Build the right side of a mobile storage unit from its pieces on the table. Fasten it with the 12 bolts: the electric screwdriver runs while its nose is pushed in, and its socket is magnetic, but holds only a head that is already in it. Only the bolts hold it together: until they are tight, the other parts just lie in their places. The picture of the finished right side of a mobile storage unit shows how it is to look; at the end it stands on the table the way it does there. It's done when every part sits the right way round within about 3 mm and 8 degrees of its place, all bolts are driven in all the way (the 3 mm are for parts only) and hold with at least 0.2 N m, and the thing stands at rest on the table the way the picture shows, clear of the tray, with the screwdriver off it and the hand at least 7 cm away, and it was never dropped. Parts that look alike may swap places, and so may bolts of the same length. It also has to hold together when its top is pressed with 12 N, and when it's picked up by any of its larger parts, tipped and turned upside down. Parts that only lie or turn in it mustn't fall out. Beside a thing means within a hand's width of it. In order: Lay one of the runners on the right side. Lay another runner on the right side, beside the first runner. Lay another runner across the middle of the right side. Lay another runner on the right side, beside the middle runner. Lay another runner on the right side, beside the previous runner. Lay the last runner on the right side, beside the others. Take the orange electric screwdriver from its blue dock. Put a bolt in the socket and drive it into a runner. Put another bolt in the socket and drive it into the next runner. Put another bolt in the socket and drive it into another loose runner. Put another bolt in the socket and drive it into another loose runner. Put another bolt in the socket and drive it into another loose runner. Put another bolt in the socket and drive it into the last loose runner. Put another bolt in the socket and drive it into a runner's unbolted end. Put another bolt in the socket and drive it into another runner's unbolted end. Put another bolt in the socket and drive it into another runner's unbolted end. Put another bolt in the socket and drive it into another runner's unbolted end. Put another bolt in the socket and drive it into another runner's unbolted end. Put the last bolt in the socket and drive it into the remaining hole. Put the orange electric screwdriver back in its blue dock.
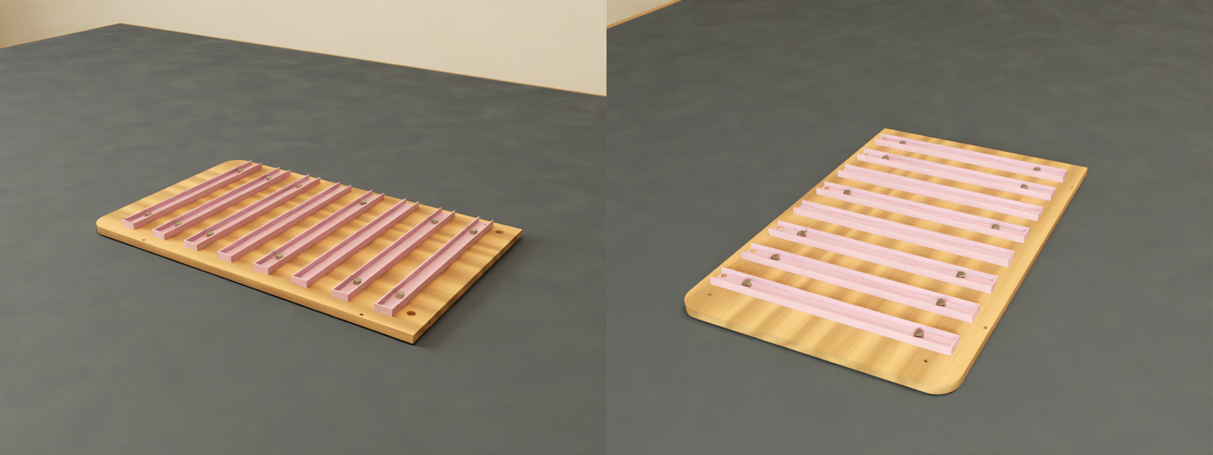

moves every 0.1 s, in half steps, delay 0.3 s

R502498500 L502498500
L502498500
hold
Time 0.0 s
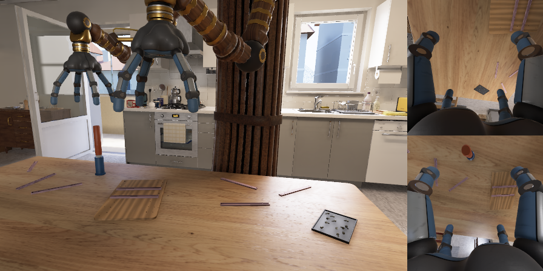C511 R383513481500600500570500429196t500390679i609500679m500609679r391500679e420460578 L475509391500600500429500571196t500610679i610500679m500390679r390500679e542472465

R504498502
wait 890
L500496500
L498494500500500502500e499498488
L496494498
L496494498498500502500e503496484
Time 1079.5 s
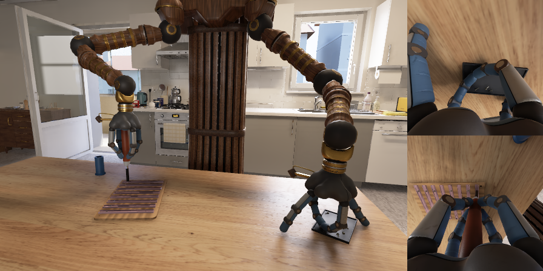C511 R419569483497600495569506572022t500480679i521501678m500522678r479501678e352452548 L590601405495600499484500599000t500507662i626500672m500492662r359500662e629493497

R498498496t499529481
R502498496t499529481m501460470
R506498499t499529481
Rt499529481
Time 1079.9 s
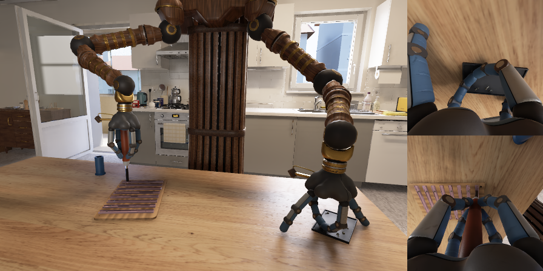C511 R419569482497600495569505572022t500480679i521501678m500522678r479501678e352452549 L590601405495600499484500599000t500507662i626500672m500492662r359500662e629493497

R502498504t499529481
R500498504t499529481
R500500504t499529481
R500500502t499529481
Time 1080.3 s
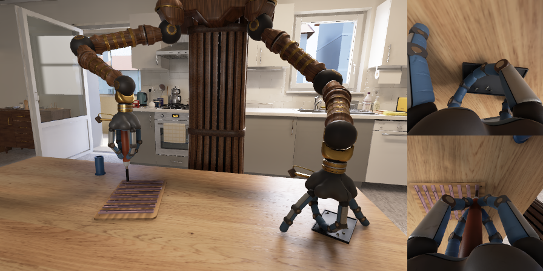C511 R419569482497600495569505572022t500480679i521501679m500522678r479501678e352452548 L590601405495600499484500599000t500507662i626500672m500492662r359500662e629493497

Rt499529481r539499471 Lm500503498
Rt499529481
Rt499529481
Rt499529481
Rt499529481
Rt499529481
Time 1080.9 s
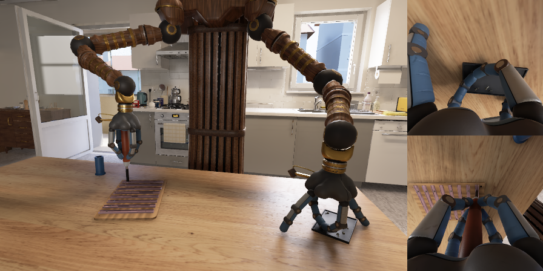C511 R419569482497600495569505572022t500480679i521501679m500522678r479501678e352452548 L590601405495600499484500599000t500507662i626500672m500492662r359500662e629493497

Rt499529481
Rt499529481
Rt499529481
Rt499529481
Rt499529481
Rt499529481m500460471
Rt499529481
Rt499529481
Rt499529481m500460470
Rt499529481
Rt499529481
Rt499529481
Rt499529481i458501468
Rt499529481
Rt499529481
Rt499529481r539498470
Rt499529481
Rt499529481
Rt499529481
Rt499529481
Rt499529481
R500504502t499529481 L498500504
R502508502t499529481 L498498504
R502512502t499529481 L498492502
R500512502t499529481 L496484502e508494497
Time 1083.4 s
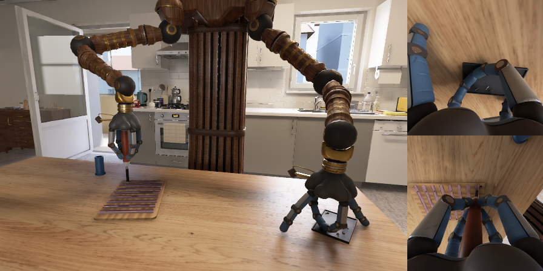C511 R419569482497600495569505572022t500480679i521501678m500522678r479501678e352452548 L590601405495600499484500599000t500507662i626500672m500492662r360500663e629493497

R500512502t499529481 L492468503499502506500
R500514504t499529481m499460471r539499471 L486452505501502506500
R500516504t499529481 L461446513503504512500
R500518504t500530480i459499469m500461471 L436452524502508518500e507500507
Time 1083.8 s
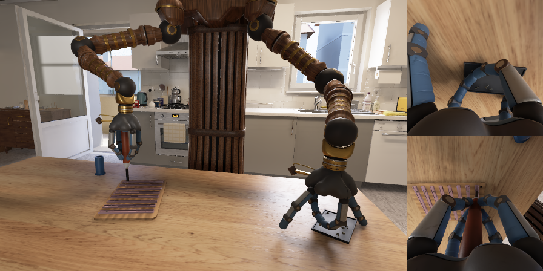C511 R419570482497600495569506572022t500480679i521501678m500522678r479501678e352453548 L589596405492600499485500599000t500507662i626500672m500492662r366500668e632492498

R498520504 L421456531504510522500
R498522504 L421456531504512522500
R498524504 L419456527504512524500e496510504
R497526506 L418458525506512525500
